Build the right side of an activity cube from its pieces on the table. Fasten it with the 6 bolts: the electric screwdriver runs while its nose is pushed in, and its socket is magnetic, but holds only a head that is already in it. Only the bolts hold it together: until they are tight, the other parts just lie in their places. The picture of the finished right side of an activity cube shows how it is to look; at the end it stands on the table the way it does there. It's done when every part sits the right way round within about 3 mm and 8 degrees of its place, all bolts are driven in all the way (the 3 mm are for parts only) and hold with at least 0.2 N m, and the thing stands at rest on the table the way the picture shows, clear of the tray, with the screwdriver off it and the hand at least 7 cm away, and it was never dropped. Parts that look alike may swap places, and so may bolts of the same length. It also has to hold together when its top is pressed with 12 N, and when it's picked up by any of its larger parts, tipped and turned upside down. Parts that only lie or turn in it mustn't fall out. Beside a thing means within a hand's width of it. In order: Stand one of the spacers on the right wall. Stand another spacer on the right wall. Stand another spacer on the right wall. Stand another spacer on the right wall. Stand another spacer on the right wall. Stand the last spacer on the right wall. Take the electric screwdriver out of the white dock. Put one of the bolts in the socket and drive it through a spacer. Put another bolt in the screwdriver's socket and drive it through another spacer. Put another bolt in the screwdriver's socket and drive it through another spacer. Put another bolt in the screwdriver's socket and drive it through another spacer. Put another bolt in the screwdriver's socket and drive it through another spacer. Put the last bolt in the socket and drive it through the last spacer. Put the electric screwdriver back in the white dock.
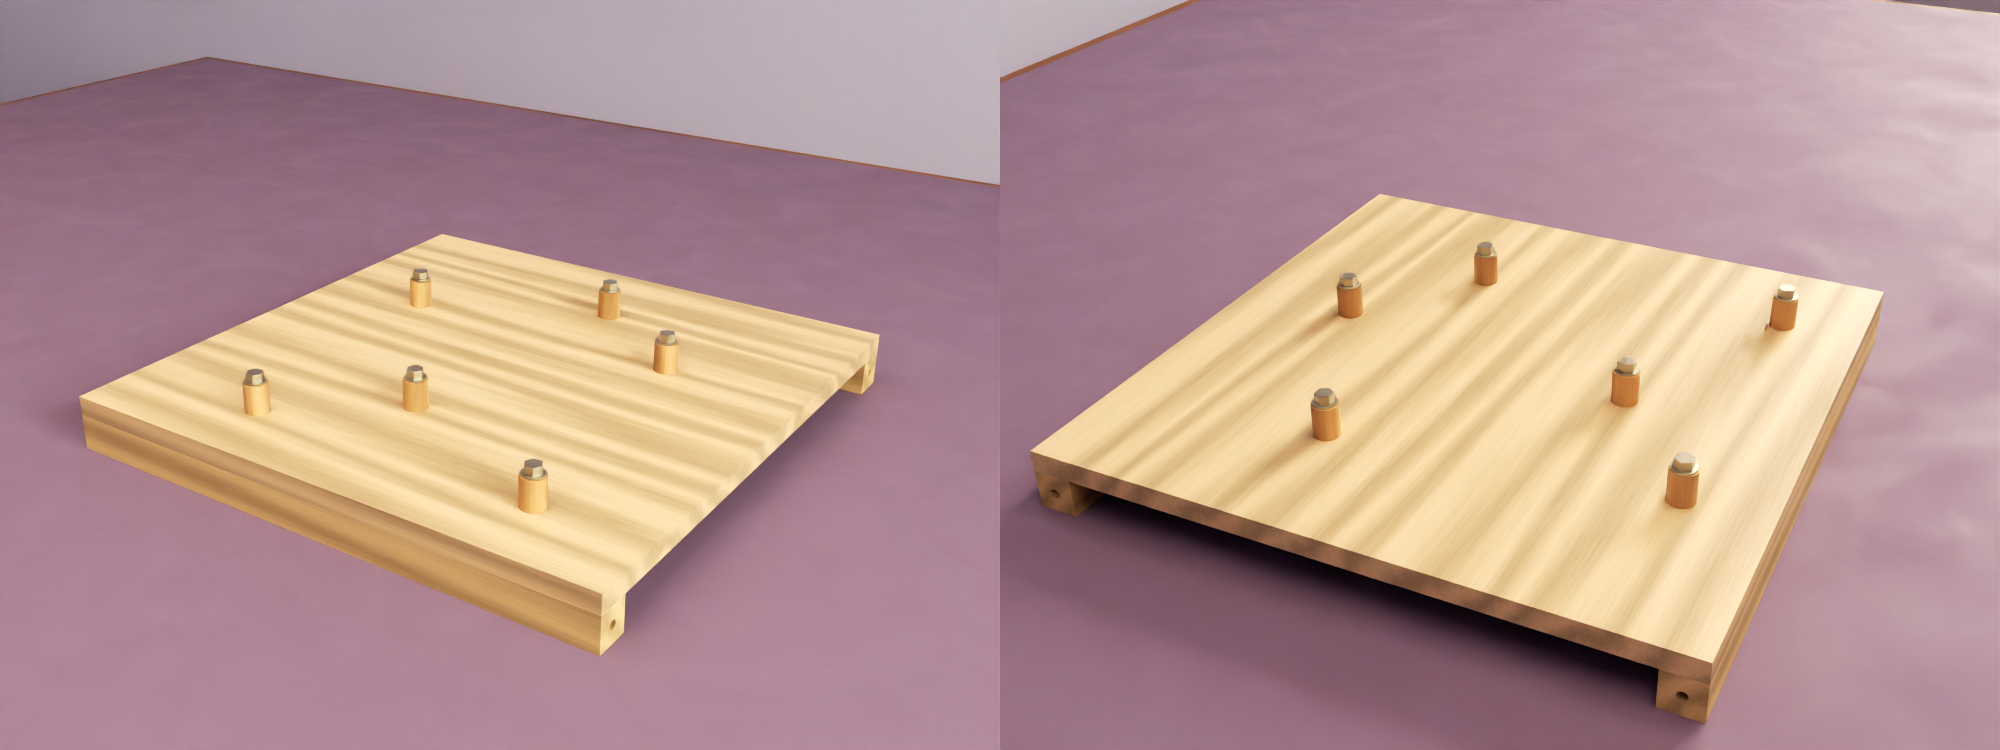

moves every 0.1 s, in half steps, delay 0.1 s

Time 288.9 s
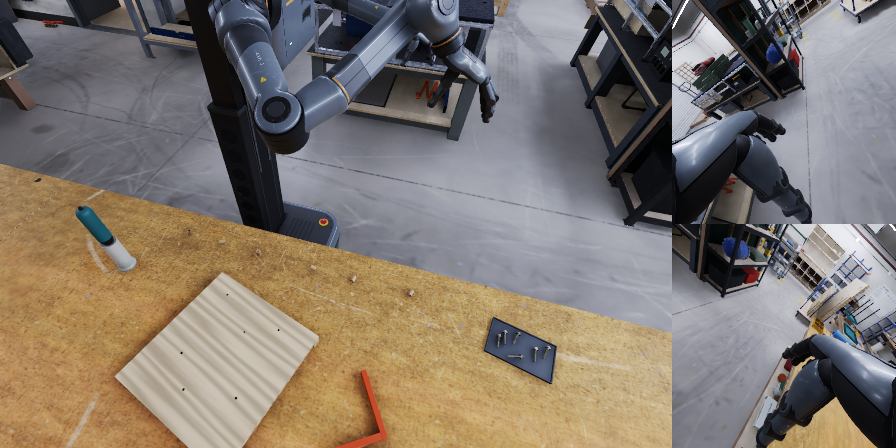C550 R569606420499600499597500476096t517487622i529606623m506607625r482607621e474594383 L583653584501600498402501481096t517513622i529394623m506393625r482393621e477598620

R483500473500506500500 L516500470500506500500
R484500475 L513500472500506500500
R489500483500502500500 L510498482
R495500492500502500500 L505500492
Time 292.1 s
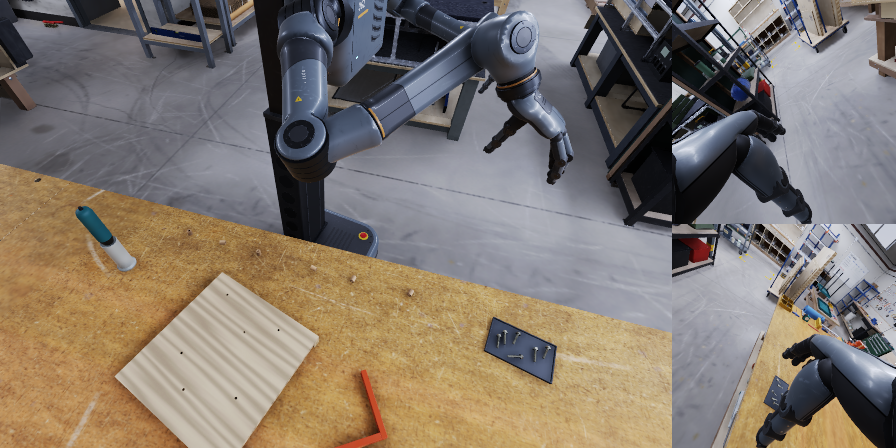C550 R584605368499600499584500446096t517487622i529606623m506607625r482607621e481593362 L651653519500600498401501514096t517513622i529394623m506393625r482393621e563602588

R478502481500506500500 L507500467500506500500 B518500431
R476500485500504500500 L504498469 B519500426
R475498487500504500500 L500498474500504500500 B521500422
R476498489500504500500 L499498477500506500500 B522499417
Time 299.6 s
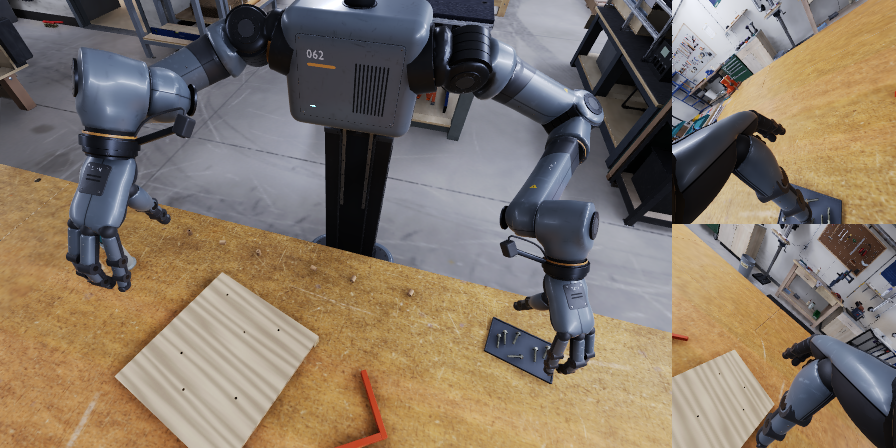C550 R427605320499600500476500403096t517487622i529606623m506607625r482607621e391600412 L592653304498600499481501598096t517513622i529394623m506393625r482393621e630605410

hold
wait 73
Rm500497500
Rm500481498r501487501
Rm500453484r503461495
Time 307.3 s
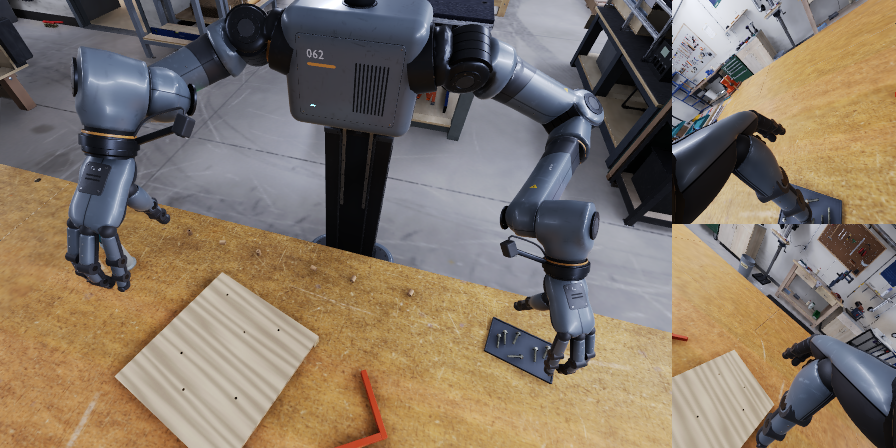C550 R427605320499600500476500403096t517487622i529606623m506604625r482606621e391600412 L592653305498600499481501598096t517513622i529394623m506393625r482393621e630605410

Ri500499500m500445461r505440469
Rm500462456r503451452
Rm500485469r501477455
hold
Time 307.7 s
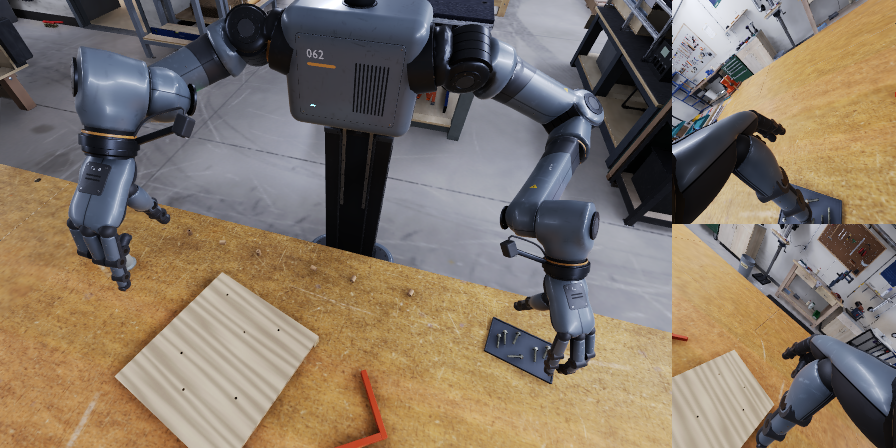C550 R427605320499600500476500403071t517487622i529605624m506545582r487541582e391600412 L592653305498600499481501598096t517513622i529394623m506393625r482393621e630605410

hold
Rr500500497
R502504496t500502501i500499501m500500499
R512518485
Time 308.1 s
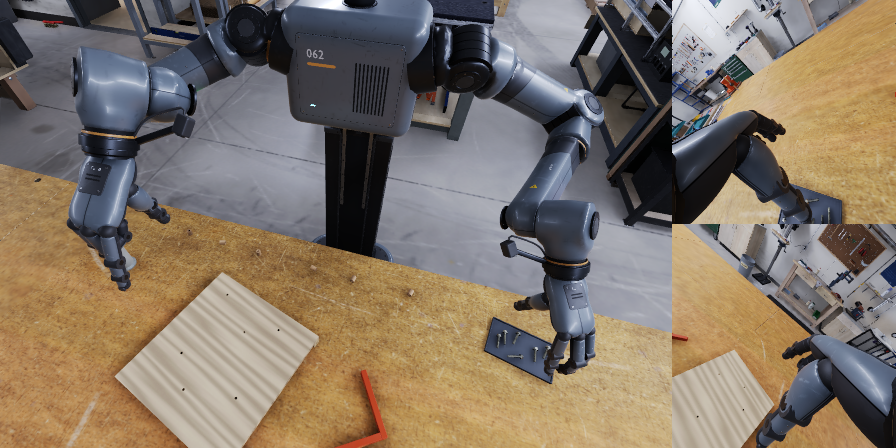C550 R427606319499600500476500403070t517487622i529605624m506544575r487540567e391600412 L592653305498600499481501598096t517513622i529394623m506393625r482393621e630605410

R521536474t500503501i499494501
R533558469t500503501
R543572474500496500500t500508501i499493500
R547574491501486497500t500509501i500494500
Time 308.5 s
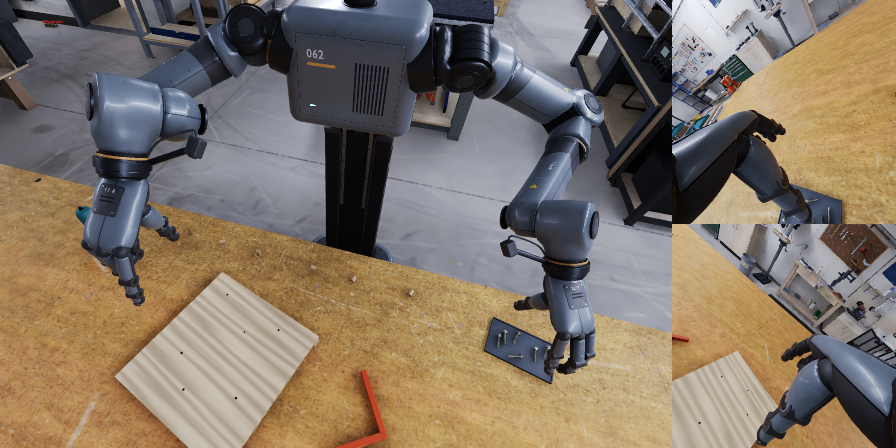C550 R432615314499600501477500403064t517491623i528599625m506544575r487540567e394604408 L592653304498600499481501598096t517513622i529394623m506393625r482393621e630605410

R546566508500476496500i500494500
R540558514498468494500t500503499i500494499
R533552514500464493500t500505498i500494497
R531546515502464492500i500494494
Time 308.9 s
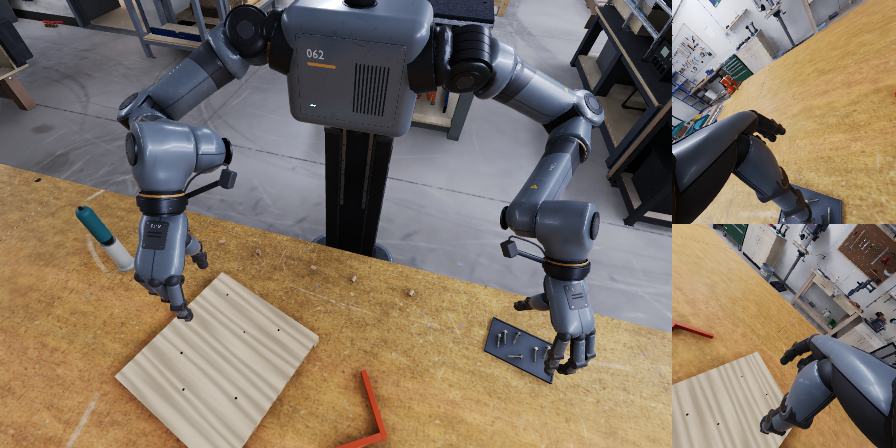C550 R442629315502600501496501400050t517500623i528590624m506544575r487540567e395610413 L592653305498600499481501598096t517513622i529394623m506393625r482393621e630605410

R533540517502464492500t500506494i500495493
R530538521503464493500t500506493i500496493
R527536523503466493500t500505493i500496493
R527536523503466493500t500505493i500496494
